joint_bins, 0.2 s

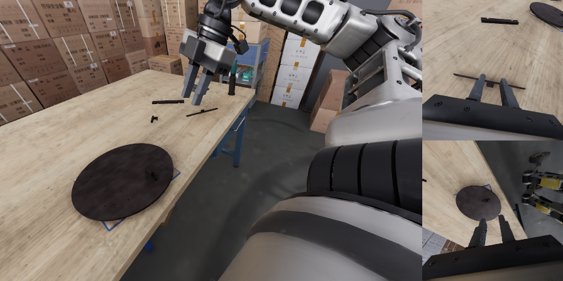R joints 140 76 -116 112 -60 87 127, 383 -289 294, 17 35 -92, -98 3 -17, 27. L joints 84 77 -122 51 -9 67 -109, 443 534 47, 49 -60 -64, -78 -63 0, 32. Torso joints 339. Base. Head -46 40. Camera 99 -61 462, 53 -55 -64, -72 -70 0

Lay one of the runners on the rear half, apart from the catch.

128 128 128 128 128 128 128 63 124 126 128 126 131 128 125 75 128 128 128 128 128 128
